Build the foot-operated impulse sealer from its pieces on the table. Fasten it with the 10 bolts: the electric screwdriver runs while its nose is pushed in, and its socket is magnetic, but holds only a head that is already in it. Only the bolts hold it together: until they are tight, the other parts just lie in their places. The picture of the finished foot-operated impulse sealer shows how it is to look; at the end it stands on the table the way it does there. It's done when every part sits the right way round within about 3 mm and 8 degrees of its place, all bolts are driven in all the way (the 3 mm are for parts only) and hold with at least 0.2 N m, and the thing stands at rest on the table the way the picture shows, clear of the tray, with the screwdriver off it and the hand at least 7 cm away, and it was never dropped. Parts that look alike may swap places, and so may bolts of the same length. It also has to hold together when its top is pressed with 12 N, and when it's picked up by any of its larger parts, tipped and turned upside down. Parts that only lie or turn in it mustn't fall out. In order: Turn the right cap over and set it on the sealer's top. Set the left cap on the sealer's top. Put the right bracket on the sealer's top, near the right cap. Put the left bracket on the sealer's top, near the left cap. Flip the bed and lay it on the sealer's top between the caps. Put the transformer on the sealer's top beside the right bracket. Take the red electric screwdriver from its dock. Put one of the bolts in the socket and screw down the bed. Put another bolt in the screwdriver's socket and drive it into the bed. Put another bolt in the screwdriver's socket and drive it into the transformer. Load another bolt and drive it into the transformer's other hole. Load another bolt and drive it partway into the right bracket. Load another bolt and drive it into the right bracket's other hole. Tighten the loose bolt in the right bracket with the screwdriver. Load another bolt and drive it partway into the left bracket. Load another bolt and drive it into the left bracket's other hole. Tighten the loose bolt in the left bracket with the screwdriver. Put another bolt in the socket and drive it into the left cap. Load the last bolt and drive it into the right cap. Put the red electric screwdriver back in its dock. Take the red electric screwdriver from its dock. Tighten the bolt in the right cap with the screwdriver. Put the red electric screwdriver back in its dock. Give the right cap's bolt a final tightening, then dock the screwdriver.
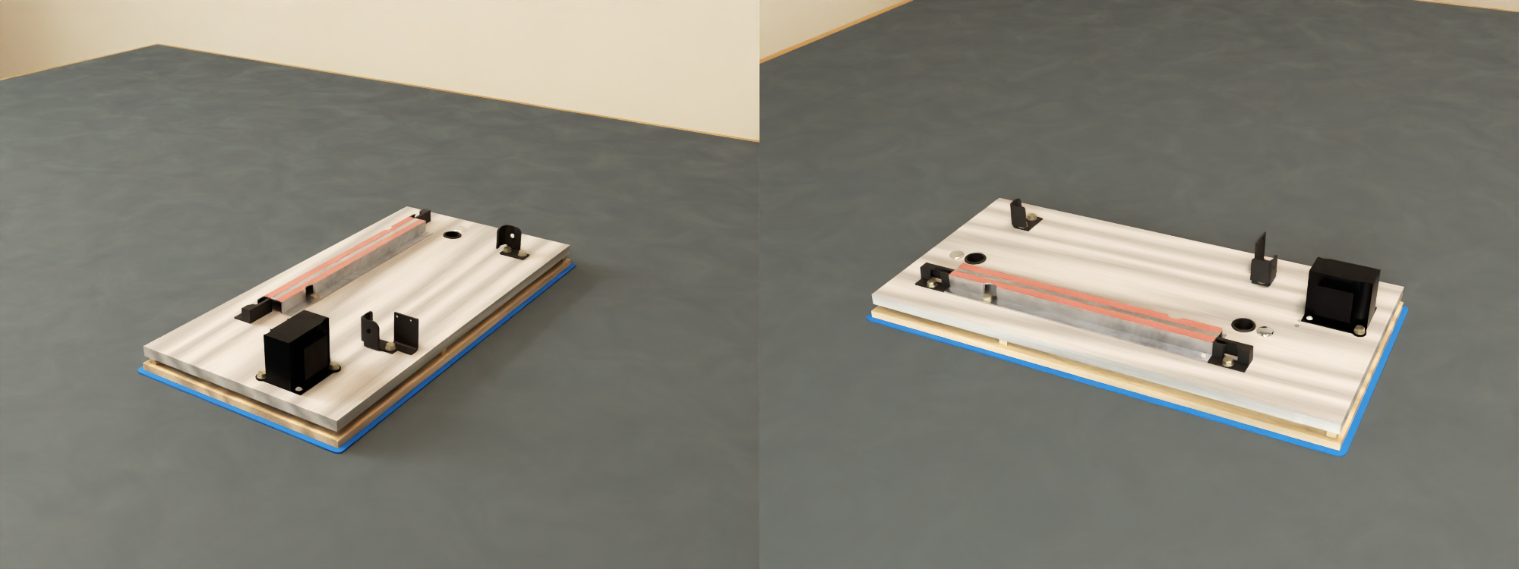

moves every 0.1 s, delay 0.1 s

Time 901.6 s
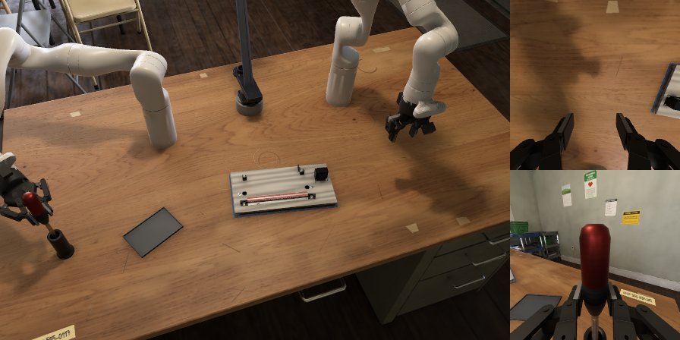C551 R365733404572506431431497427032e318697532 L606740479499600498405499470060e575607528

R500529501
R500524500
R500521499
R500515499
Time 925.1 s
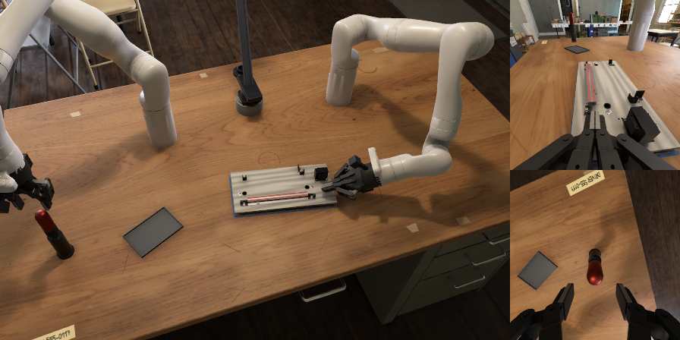C551 R364721406498600497400498502060e382615479 L551768453408540501501500600000e631661485

R501509500
R500514500
R500519500
R500524499
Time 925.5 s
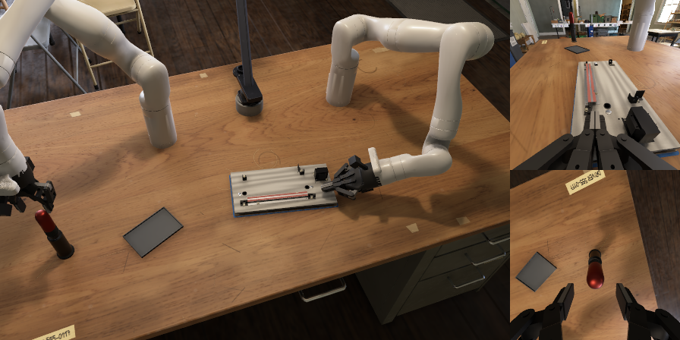C551 R364724406498600497400498502060e382616478 L551768453408540501501500600000e631661485

R500527499
R499528500
R500525500
R500520500
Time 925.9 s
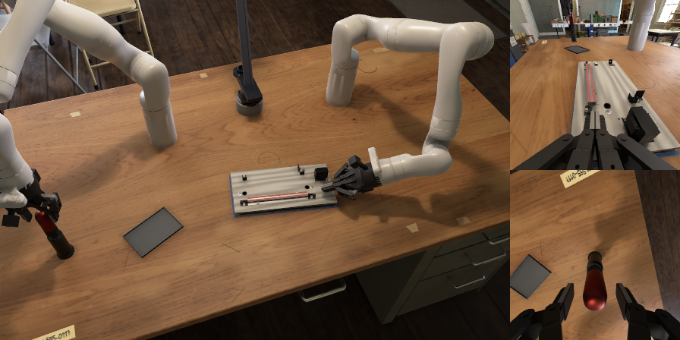C551 R364735405498600497400498502060e379619474 L551768453408540501501500600000e631661485

R500513500e494505496
R500509500
R500504500
hold
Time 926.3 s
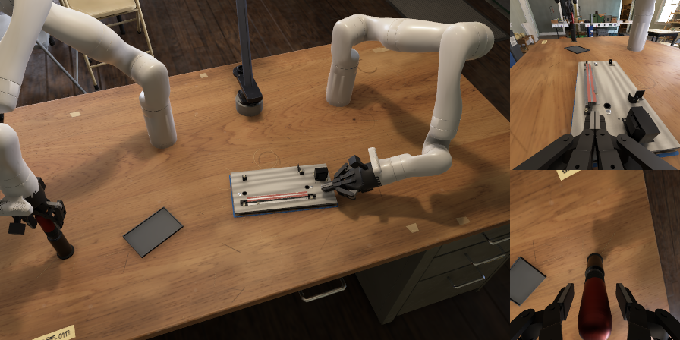C551 R364742405498600497400498501060e377621472 L551768453408540501501500600000e631661485

hold
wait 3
R500500500500500500460
R500500500500500500460
R500500500500500500460
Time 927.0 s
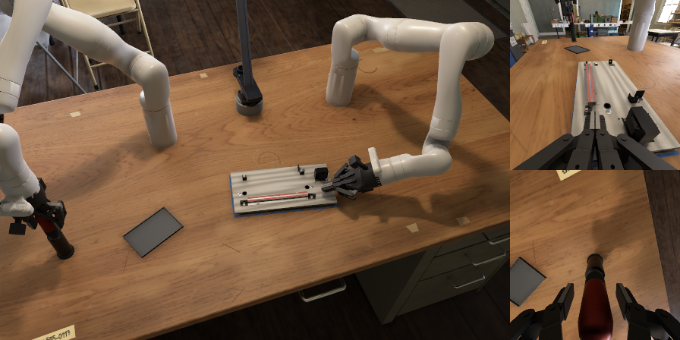C551 R364742405498600497400498501057e377621472 L551768453408540501501500600000e631661485

R500500500500500500465
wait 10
R500500500
R500498500
R500496500
R500489500
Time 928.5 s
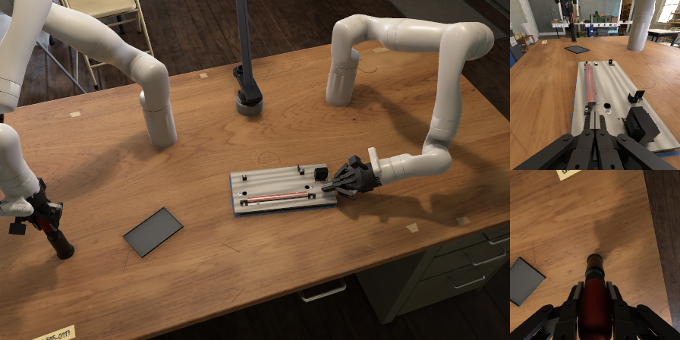C551 R364742405498600497400498501033e377621472 L551768453408540501501500600000e631661485

R500480500
R500470500
R500464500
R501459500
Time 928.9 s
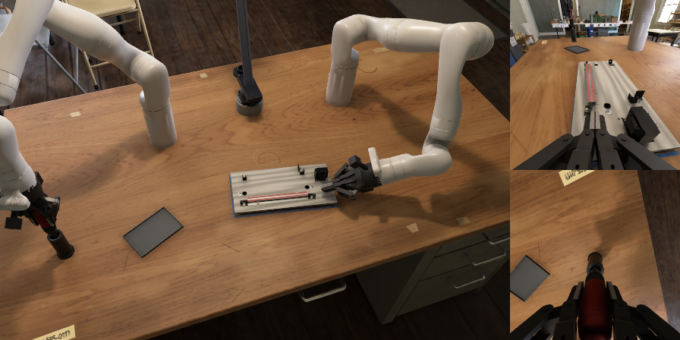C551 R364735405498600497400498501033e379618474 L551768453408540501501500600000e631661485

R502458501501501500500
R508459502500502500500
R516463503500503500500
R526469506500504500500
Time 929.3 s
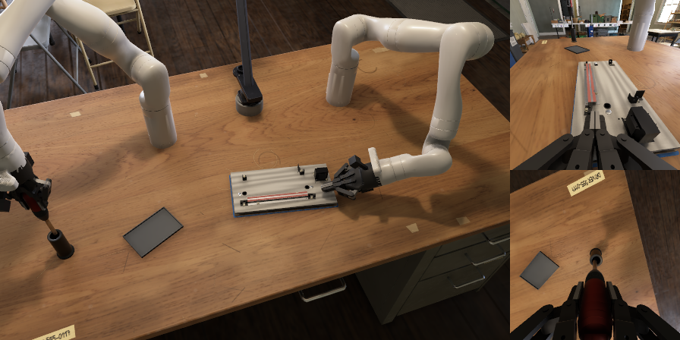C551 R366718406498600497400498503033e384614480 L551768453408540501501500600000e631661485

R535477509501506500500
R542485511501507500500e520489514
R547490511500507500500
R548494511500507500500
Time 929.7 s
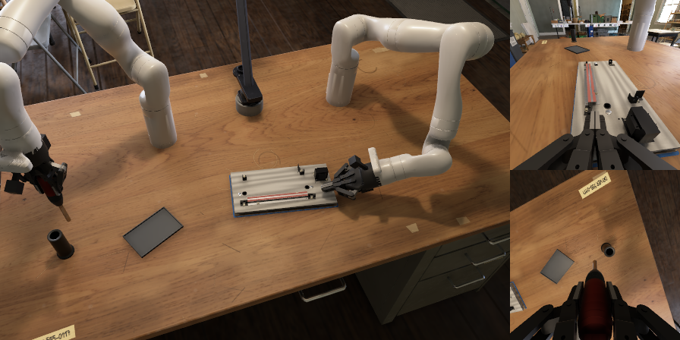C551 R380707409497600498401498511033e393609485 L551768453408540501501500600000e631661485

R549495511500507500500
R549497512500507500500
R550497513500507499500
R550499514500507499500
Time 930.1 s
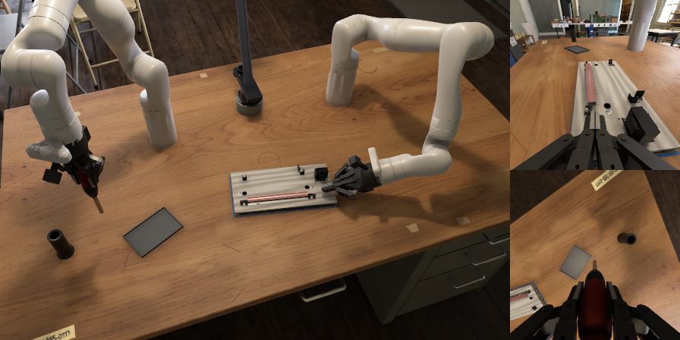C551 R401706414497600498402497522033e403605490 L551768453408540501501500600000e631661485

R549500514500507500500
R549501513500507500500
R548501512500507500500
R547502512501507499500
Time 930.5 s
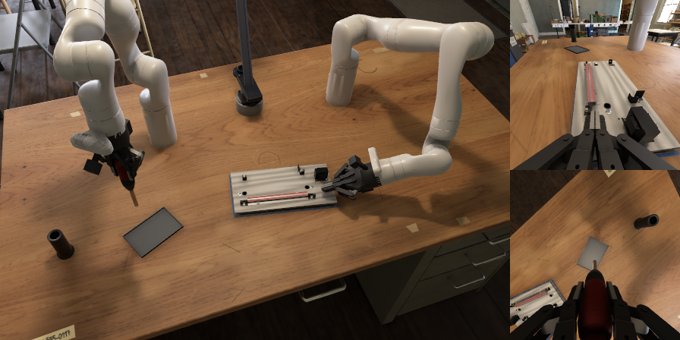C551 R422706419497600498405498532033e410603494 L551768453408540501501500600000e631661485

R547502512501507500500e506500496
R547503512500507500500
R547504512500507500500
R547504511500507499500
